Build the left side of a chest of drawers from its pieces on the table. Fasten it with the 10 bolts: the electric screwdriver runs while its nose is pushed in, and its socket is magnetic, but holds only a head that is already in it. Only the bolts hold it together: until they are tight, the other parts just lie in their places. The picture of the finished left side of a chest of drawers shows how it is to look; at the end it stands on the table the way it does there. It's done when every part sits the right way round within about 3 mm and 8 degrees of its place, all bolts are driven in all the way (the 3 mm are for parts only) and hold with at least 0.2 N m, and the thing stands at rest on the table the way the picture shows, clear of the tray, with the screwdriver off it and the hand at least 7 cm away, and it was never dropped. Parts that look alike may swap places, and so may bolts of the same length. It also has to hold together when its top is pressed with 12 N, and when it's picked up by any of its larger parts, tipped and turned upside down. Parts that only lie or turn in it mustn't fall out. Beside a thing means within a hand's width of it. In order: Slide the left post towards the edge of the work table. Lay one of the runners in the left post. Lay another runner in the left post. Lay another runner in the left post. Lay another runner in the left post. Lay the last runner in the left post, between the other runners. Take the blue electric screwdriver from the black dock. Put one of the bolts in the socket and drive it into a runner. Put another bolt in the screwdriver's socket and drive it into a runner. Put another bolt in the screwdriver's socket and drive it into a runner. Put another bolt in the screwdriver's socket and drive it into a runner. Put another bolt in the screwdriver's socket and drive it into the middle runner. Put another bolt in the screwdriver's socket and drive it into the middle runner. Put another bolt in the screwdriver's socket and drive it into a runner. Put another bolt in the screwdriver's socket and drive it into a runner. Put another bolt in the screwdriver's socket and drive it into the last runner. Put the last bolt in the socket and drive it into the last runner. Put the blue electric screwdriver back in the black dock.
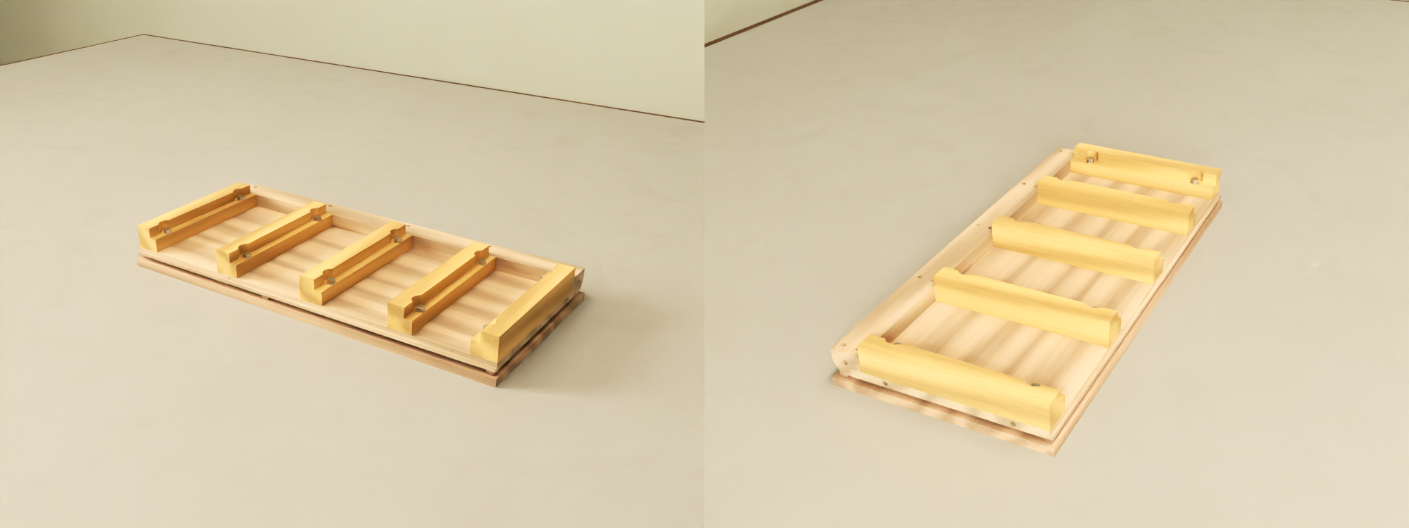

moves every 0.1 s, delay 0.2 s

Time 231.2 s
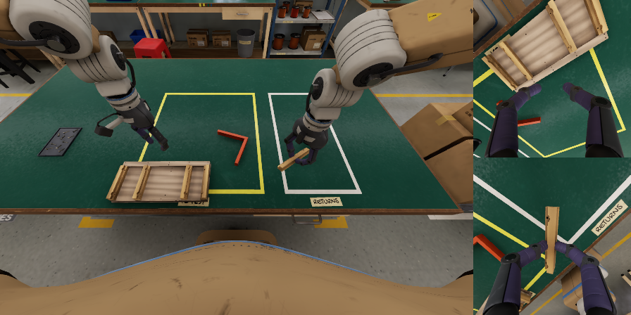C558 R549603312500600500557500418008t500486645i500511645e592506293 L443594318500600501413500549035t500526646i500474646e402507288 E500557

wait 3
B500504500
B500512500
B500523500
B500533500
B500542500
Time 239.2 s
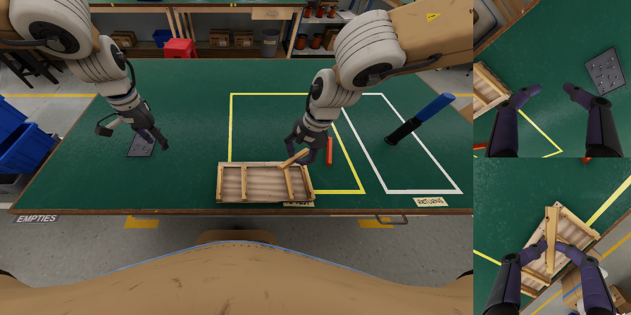C558 R549603312500600500557500418008t500486645i500510645e592506292 L443594318500600501413500549035t500526646i500474646e402507288 E500557

R499490498500503500500
R498490497500508500500
R496491496500513500500
R493494495500519500500
R491498493500524500500
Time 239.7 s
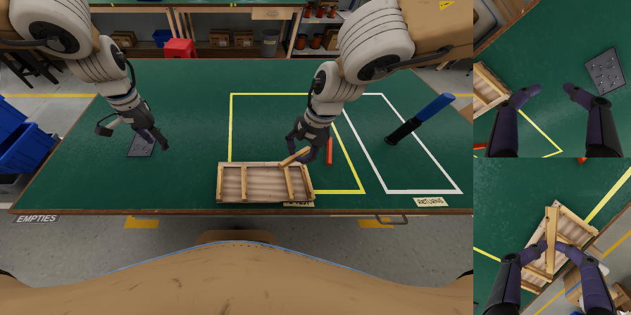C558 R548599312500600500550500413008t500486645i500510645e592504291 L443594318500600501413500549035t500526646i500474646e402507288 E500557

R490501492500528500500
R489503491500530500500
R488504491500531500500
R489505491500532500500e490506505
R489505492500532500500
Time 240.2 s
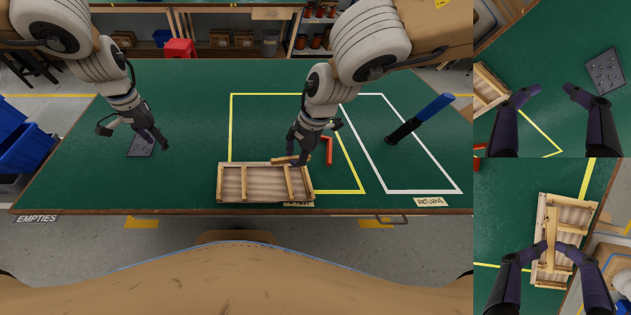C558 R542600308501600500503500400008t500486645i500510645e589507294 L443594318500600501413500549035t500526646i500474646e402507288 E500557

R489504491500532500500
R489504491500532501500
R489504491500532501500
R488504492500532500500
R488504492500532500500e488506504
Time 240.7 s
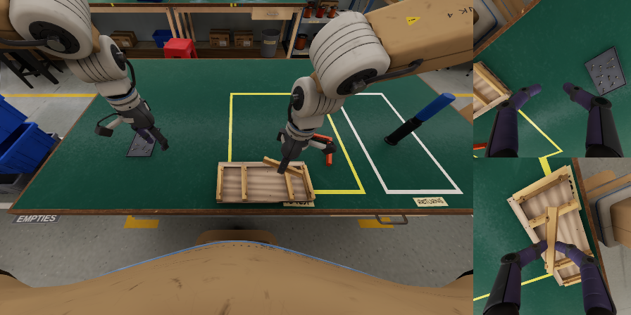C558 R536603304500600500445500416008t500486645i500510645e584510296 L443594318500600501413500549035t500526646i500474646e402507288 E500557

R489504492500531501500
R490504492500531501500
R490505492500530500500
R490507493500529500500
R492510494500524500500
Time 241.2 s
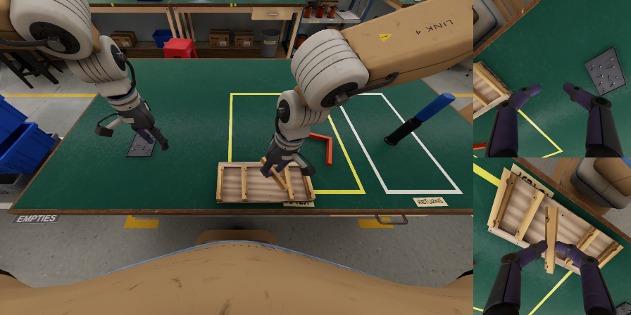C558 R530606301500600500408500461008t500486645i500510645e578514298 L443594318500600501413500549035t500526646i500474646e402507288 E500557

R493513495500520501500
R495515496500513501500
R497515497500507500500
R499512498501504500500
R500508499e498504501
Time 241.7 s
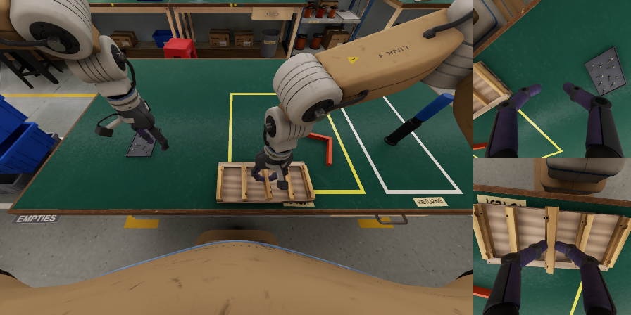C558 R526613298500600499400500497008t500486645i500510645e574522300 L443594318500600501413500549035t500526646i500474646e402507288 E500557

R501504499
hold
hold
hold
hold
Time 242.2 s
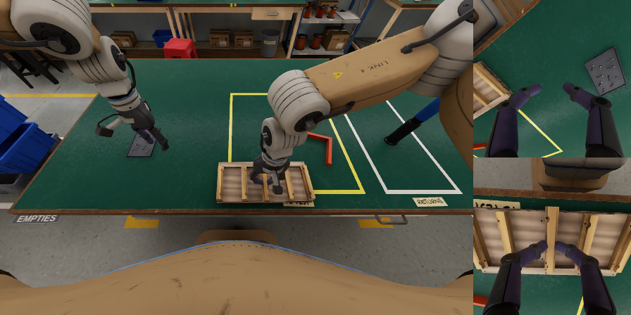C558 R526617298500600500400500499008t500486645i500510645e573523301 L443595318500600501413500549035t500526646i500474646e402507288 E500557

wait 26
R501500500500500497500
R502501501500500493500
R503503502500500488500e469495496
R504504503500500485500e459492493
R503504503500500487500
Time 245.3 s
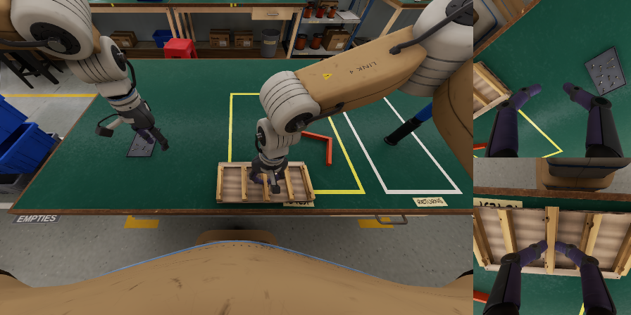C558 R527617299510599500401510499008t500486645i500510645e566521300 L443594318500600501413500549035t500526646i500474646e402506288 E500557

R502504503501500491500
R502504501501500495500
R501502500
hold
R501500499
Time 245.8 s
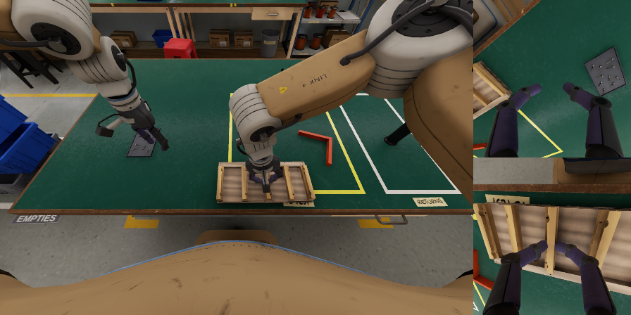C558 R528620301525597500403525499008t500486645i500510645e554522298 L443595318500600501413500549035t500526646i500474646e403507288 E500557

hold
hold
R501499499
Ri500486494
hold
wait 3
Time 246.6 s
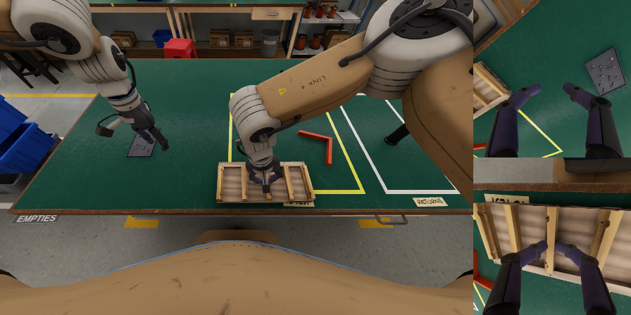C558 R528621301524597500403524499008t500486645i500510645e554522298 L443595318500600501413500549035t500526646i500474646e403507288 E500557

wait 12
Rt500507498i500491496
Rt500502499i500497499
Rt500499500i500501500
Rt500497500i500503500
hold
hold
Ri500503501
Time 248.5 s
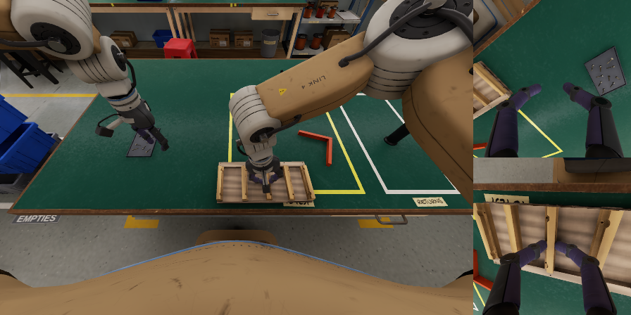C558 R528621301524597500403524499013t500483646i500513645e554522298 L443595318500600501413500549035t500526646i500474646e403507288 E500557

Rt500499500i500504501
Rt500497500i500505501
R501498499i500505501
R501497499t500496500i500506501
R501495499t500497500
R501495499t500495500i500506500
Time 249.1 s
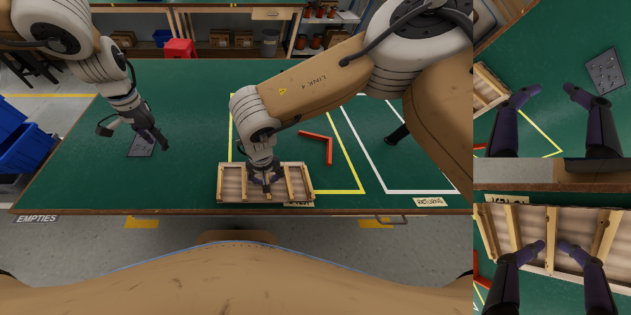C558 R528620301524597500403524499024t500479646i500519646e555522298 L443595318500600501413500549035t500526646i500474646e403507288 E500557

R501494499i500504500
R501494498t500497500i500504500
R501495498
hold
R501498499
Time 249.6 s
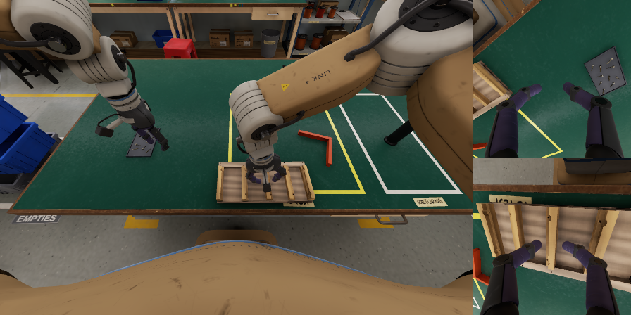C558 R528618301524597500403524499035t500474646i500525646e555521298 L443595318500600501413500549035t500526646i500474646e403507288 E500557

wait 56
R501498499
R502495499500499500500e499494498
R503490500t500498500i500502500
R505484503499496501500
R508478506497492501500t500495500i500504500
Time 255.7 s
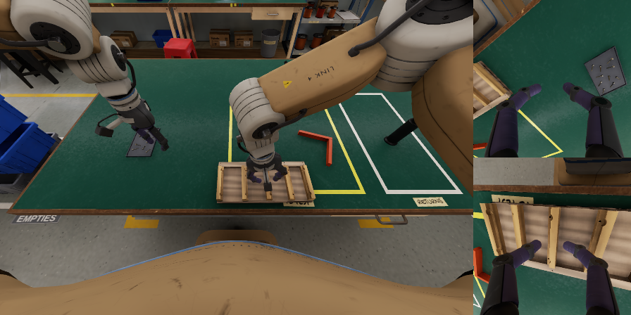C558 R528616301525597500403525498036t500473646i500526646e555518297 L443594318500600501413500549035t500526646i500474646e403507288 E500557

R513471512496486502500e519475495
R519465517496480503500t500495500i500505500
R525462520495475504500t500495500i500506500
R528463522494472505500
R530464524494470505500t500493500i500508500
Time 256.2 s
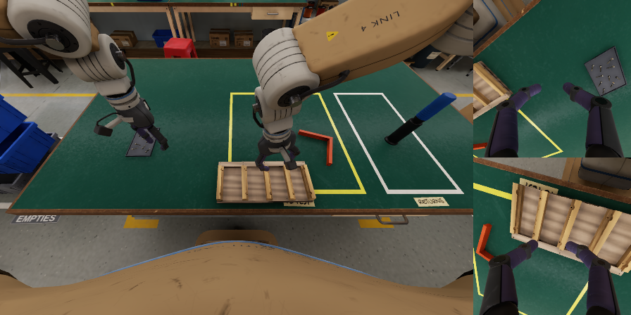C558 R536599309519598501407518467049t500467646i500532647e568504294 L443594318501600501413500549035t500526646i500474646e403506288 E500557

R530464524495469505500t500496500i500505500
R530463525496468505500t500491500i500509500
R529464524497469505500t500496500i500504500e517480484
R528465523498470505500t500490500i500510500
R527467522499470504500t500496500i500504500
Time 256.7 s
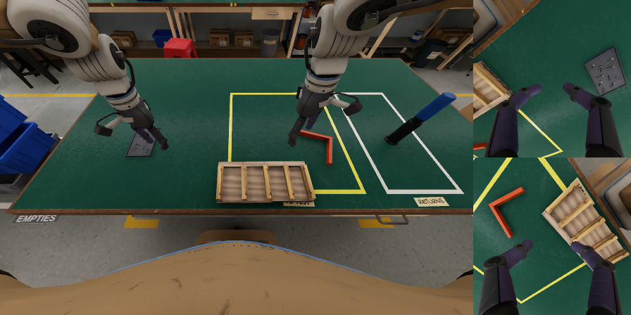C558 R551580323508600500440505420068t500457646i500542647e584492286 L443594318500600501413500549035t500526646i500474646e402506288 E500557

R525471520499474503500t500492500i500509500e503494494
R520476516500479503500t500496500i500505500
R513483510500485502500t500495500i500506500
R509488505500490501500t500497500
R504493502
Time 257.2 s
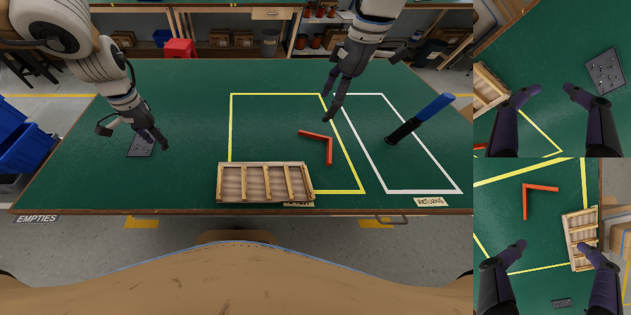C558 R563567333501600500478500402086t500449646i500551647e587487281 L443594318500600501413500549035t500526646i500474646e402507288 E500557

R501497500
hold
hold
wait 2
R500499498500499500500
B500498500
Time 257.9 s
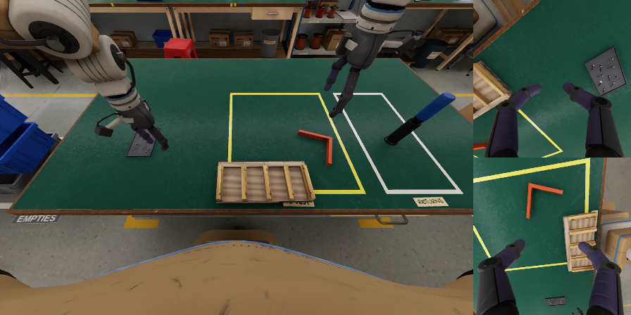C558 R564565334501600500482500402089t500447646i500553647e587487281 L443594318500600501413500549035t500526646i500474646e402507288 E500557

B500491500
R502499499 B500481500
B499472500
B499462500
B500455500
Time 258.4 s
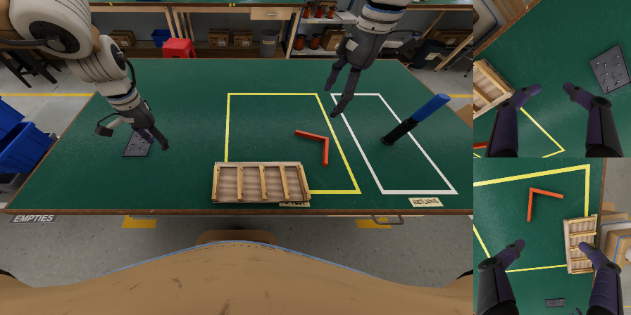C558 R565565333501600500483500401089t500447646i500553647e588487281 L444594318501600501413500549035t500526646i500474646e404506288 E500557

B500448501
R499499499 B499440501
B499437500
B499434500
B499433500
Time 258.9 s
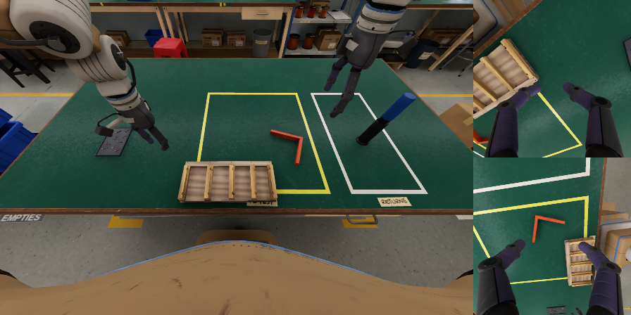C558 R564565333501600500483500401089t500447646i500553647e587487281 L443594318500600501413500549035t500526646i500474646e403507288 E500557

B499431500
B499433500
B499438500
B499442500
B499449500
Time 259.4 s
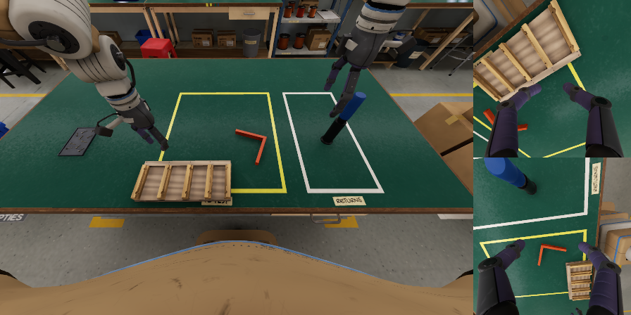C558 R564565334501600500483500401089t500447646i500553647e586487281 L443594318500600501413500549035t500526646i500474646e402507288 E500557

B499455501
B499463501
B499473500
B500482500
B500492500
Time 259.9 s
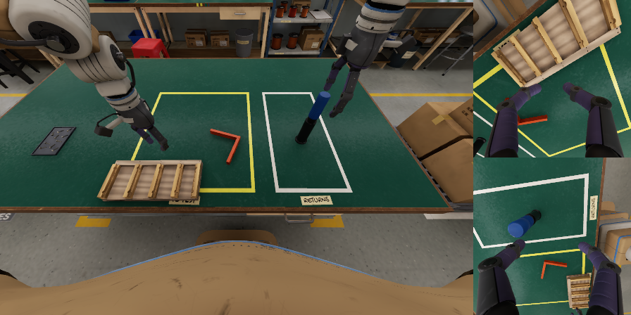C558 R563565334500600500483500401089t500447646i500553647e586487281 L443594318500600501413500549035t500526646i500474646e401507288 E500557

hold
hold
hold
hold
hold
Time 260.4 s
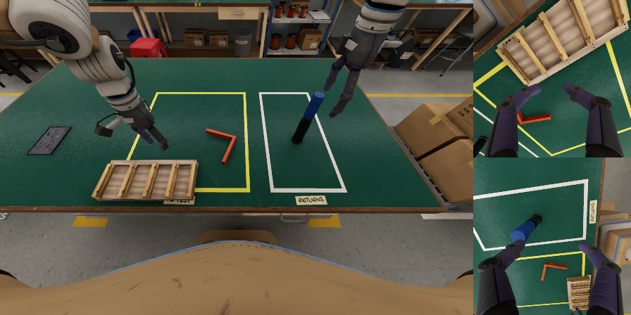C558 R564565334501600500483500401089t500447646i500553647e587487281 L443594318500600501413500549035t500526646i500474646e402507288 E500557

hold
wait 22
L500499499
R500500499 L500500499
Re501496505 Le502497504
Re503492507
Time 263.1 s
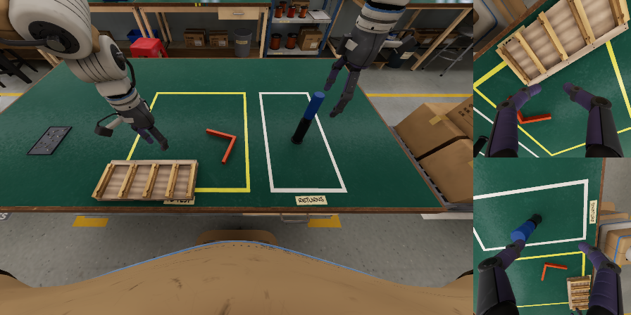C558 R564565334501600500483500401089t500447646i500553647e587487281 L443594318500600501413500549035t500526646i500474646e402507288 E500557

Re504491508
Re503493507 L500500498
Re502493506
R501498498 L500498499
Re500496504
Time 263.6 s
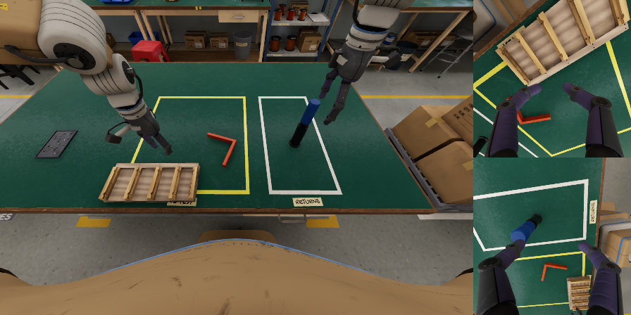C558 R564574335501600500483500401090t500447646i500553647e589491285 L443603319500600500413500549035t500526646i500474646e403511291 E500557

L500498498
hold
hold
hold
hold
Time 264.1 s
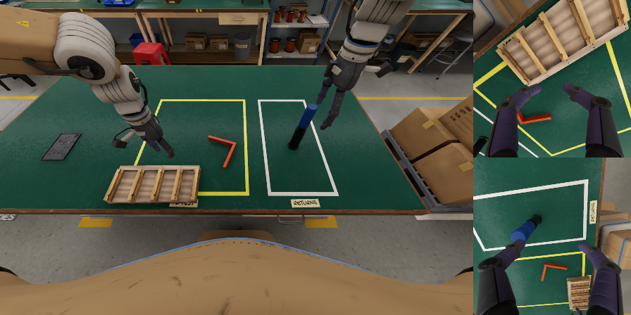C558 R564577335501600500483500401090t500447646i500553647e590493285 L443607319500600501413500549035t500526646i500474646e403514291 E500557

hold
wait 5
R500499502
R502498507
R504498516e489510511
R506498523
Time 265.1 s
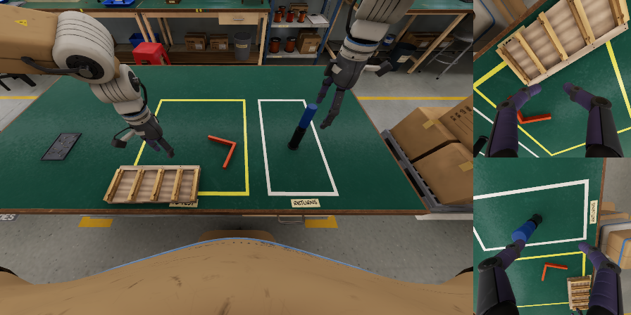C558 R564577336501600500483500401090t500447646i500553647e588493286 L443606319500600501413500549035t500526646i500474646e403513291 E500557

R506499525500501500500e478518516
R506499524
R505499519
R504498513
R502498506
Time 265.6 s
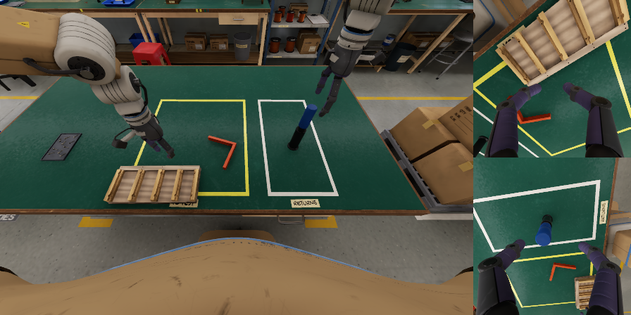C558 R567578349500600499482499402090t500447646i500553647e578501293 L443607319500600501413500549035t500526646i500474646e403514291 E500557

R501498501
hold
hold
hold
hold
hold
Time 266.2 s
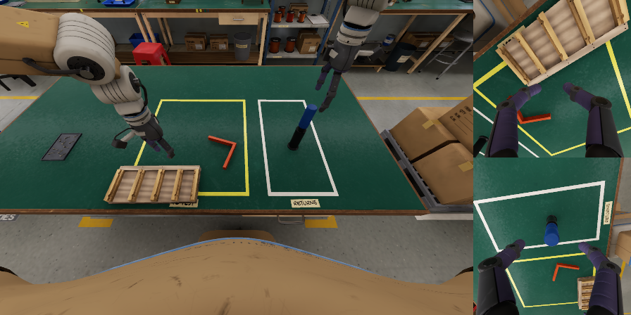C558 R568577352501600500482500402090t500447646i500553647e575502294 L443607319500600501413500549035t500526646i500474646e403514291 E500557

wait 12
Rt500503500i500497500
R500502498t500506500i500495500
R499504498t500509500i500490500
R498509498t500510500i500488500
R497514498501500500500
R497521497t500507499i500491499
R497526497t500506499i500493499e506520509
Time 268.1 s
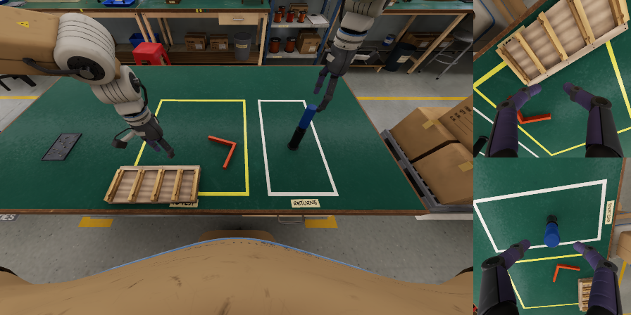C558 R567581352501600500483500402066t500458646i500541647e577504295 L443607319500600501413500549035t500526646i500474646e403514291 E500557

R498530498t500511499i500489499
R500531498t500510499i500490499
R500530498t500499501i500502501
R500525498t500495501i500505501
R500518498t500495501
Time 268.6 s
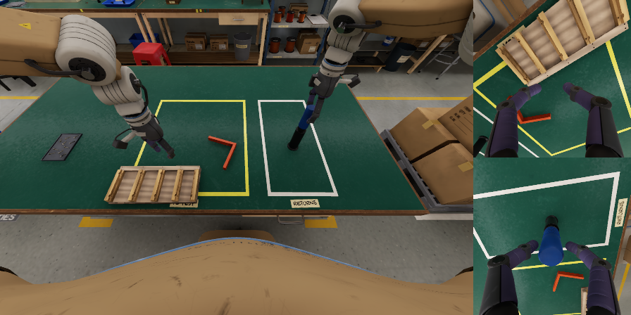C558 R566598352501600500482500402043t500469645i500529646e580514298 L443607319500600501413500549035t500526646i500474646e403514291 E500557

R500510498
R500504498
hold
hold
R501499498
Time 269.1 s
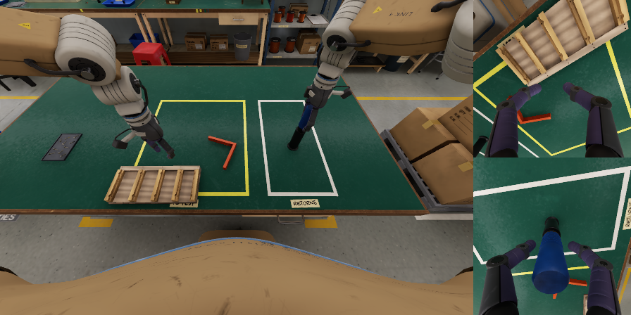C558 R565604352501600501482501402054t500465646i500535647e581518299 L443607319500600501413500549035t500526646i500474646e403514291 E500557

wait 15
R500500498
R500502499
R501505499
R501508498e498513503
R501508498
R501508498
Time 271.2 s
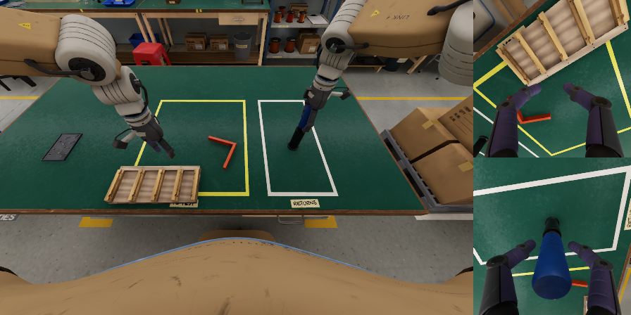C558 R566606352501600500483500402054t500465646i500535647e581520300 L443607319500600501413500549035t500526646i500474646e403514291 E500557

R500507498t500502500i500497500
R501505498t500506499i500492499
R501503499t500507499i500489498
R501502499t500508499i500488498
R500501498t500499501i500503501
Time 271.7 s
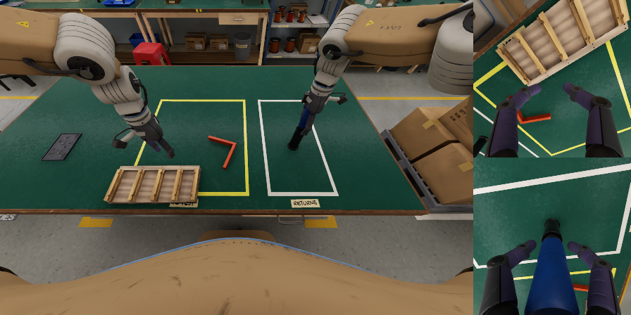C558 R566610352501600500482501402045t500468645i500530646e581523300 L443607319500600501413500549035t500526646i500474646e403514291 E500557

hold
Rt500497501
Ri500502500
Rt500505500i500495500
Ri500495500
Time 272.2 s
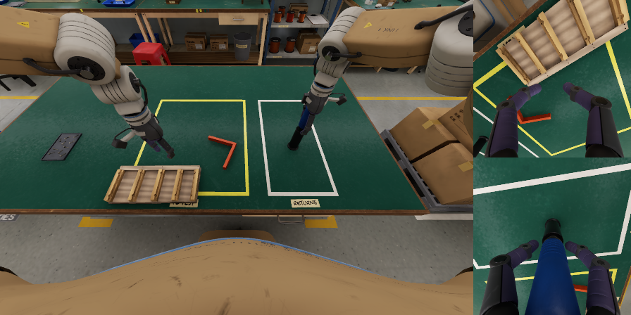C558 R566610353500600501482501402045t500469646i500531647e581523301 L443607319500600501413500549035t500526646i500474646e403514292 E500557

Rt500505500i500495500
Rt500505500i500495500
Rt500505500i500495500
Rt500505500i500495500
Rt500502500i500501500
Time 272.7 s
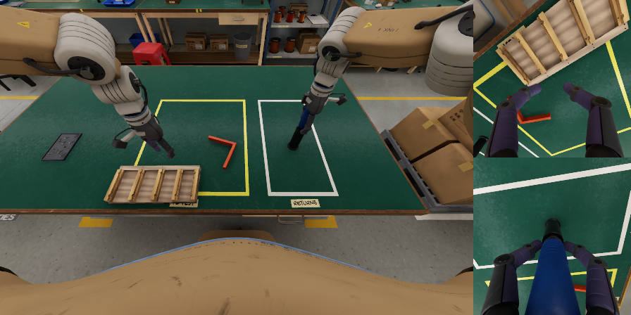C558 R566610353500600501482501402030t500477646i500524647e581523301 L443607319500600501413500549035t500526646i500474646e403514292 E500557

Rt500503499i500495499
Rt500506498i500489497
Rt500508497i500487496
Rt500508497i500487496
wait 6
Rt500511497i500483495
Rt500519493i500471488
Rt500527487i500460479
Rt500527487
Rt500528486i500460478
hold
hold
hold
hold
Rt500527487
hold
hold
hold
hold
R500498498
R500495498
R500490498
R500484498
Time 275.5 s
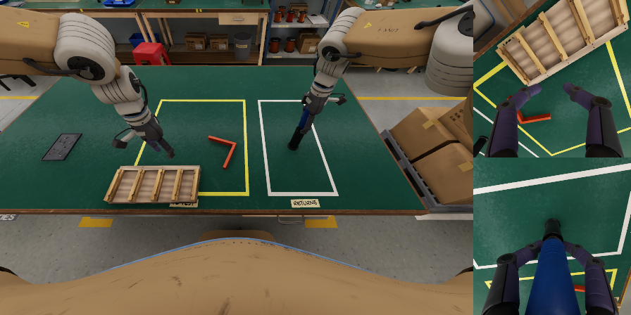C558 R566610353501600500483501402025t500480646i500522646e581523300 L443607319500600501413500549035t500526646i500474646e403514291 E500557

R501477497
R501469497
R501465496
R500463497
R500462498
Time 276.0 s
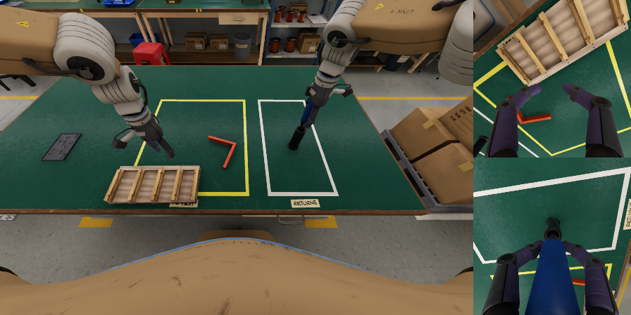C558 R566599352500600501482501402025t500480646i500522646e580515298 L443607319500600501413500549035t500526646i500474646e403514291 E500557

R500465498
R500471497
R500477497
R500484497
R500490497
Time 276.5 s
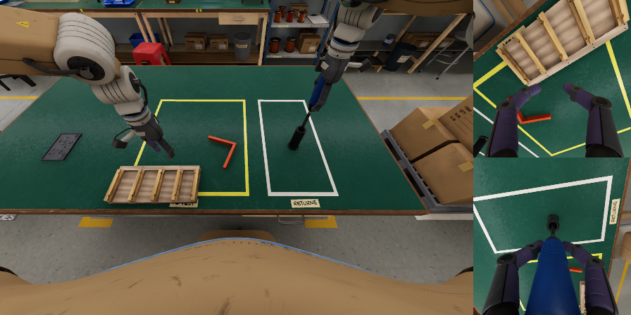C558 R566582353500600501483501402025t500480646i500522646e575507296 L443607319500600501413500549035t500526646i500474646e403514291 E500557

hold
hold
R501499496
hold
hold
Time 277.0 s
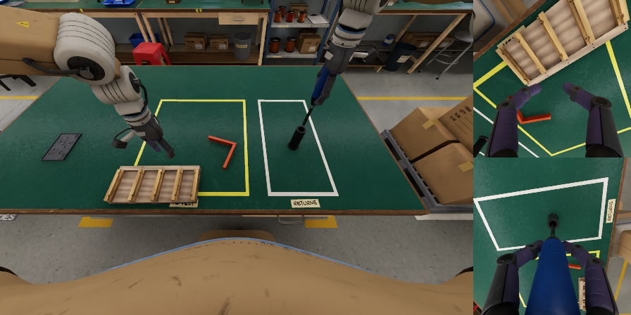C558 R566578353500600501483501402025t500480646i500522646e573506296 L443607319500600501413500549035t500526646i500474646e403514291 E500557

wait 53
R499498496 L500499499500501500500t500503500i500497500
R497498493 L500498501500503500500
R493497489 L499498504500506500500t500508500i500492500
R487496484 L497497507500510500500
R482494479e507488493 L495497510500514500500t500508500i500492500
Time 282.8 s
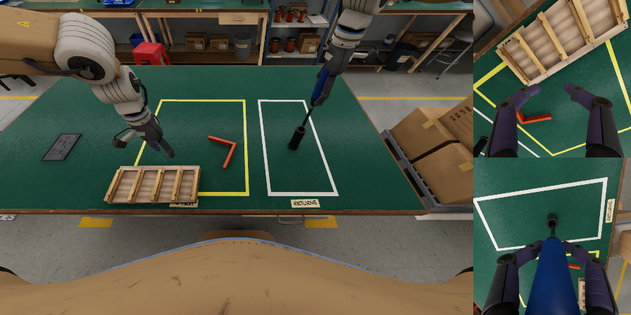C558 R565578351501600501483501402025t500480646i500522646e575505295 L443607320501600500415500552040t500529646i500472646e403514291 E500557

R478491473e507482490 L494497514500519500500t500512500i500488500
R473490467 L492496517501523500500t500508500i500491500
R470489464e503484490 L492495519501525500500t500516500i500483500
R469490463 L492496519500526500500t500507500i500492500
R468490463e495489493 L493496519501525500500t500515500i500484500
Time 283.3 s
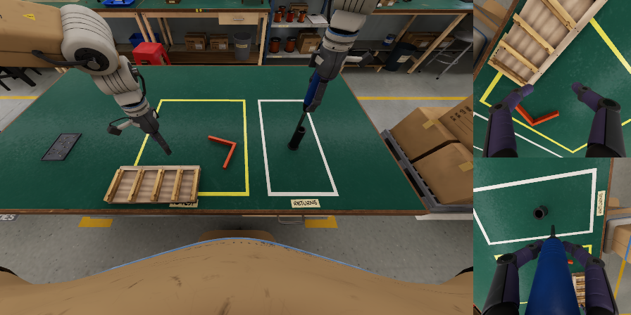C558 R553575339501600501482501402025t500480646i500522646e581496289 L439606328501600500437501578068t500543646i500458646e406512292 E500557

R467490465e491489493 L494497518501522500500t500506500i500493500e510505506
R469490467 L495497515501518501500t500517500i500483500
R473490470498500501500 L496498511501514500500t500505500i500495500
R478491475e490494495 L498497507501510500500t500513499i500486499
R483493481 L499498503500505500500t500509499i500489499
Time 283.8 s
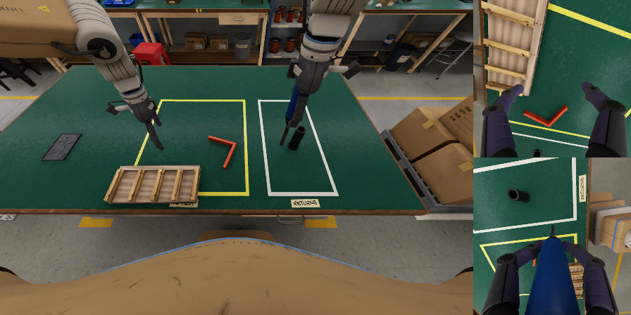C558 R536571321501600501482501402025t500480646i500522646e578490285 L435605338501600500473501596109t500564647i500438647e410513294 E500557

R490495487e492494495 L500498501500502501500
R494496491 Lt500503500
R497497495 L501498498501500500500t500501500
hold
hold
